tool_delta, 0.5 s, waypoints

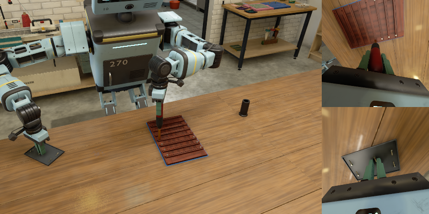R -524 828 847, 0 100 0, -85 0 53, 9. L 0 656 927, 0 100 1, -15 1 -99, 30. Base. Camera 1604, 1 57 82, 100 -1 0

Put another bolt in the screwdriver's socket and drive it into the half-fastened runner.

R501500503500500499494 L500500504499499500470 B500500500
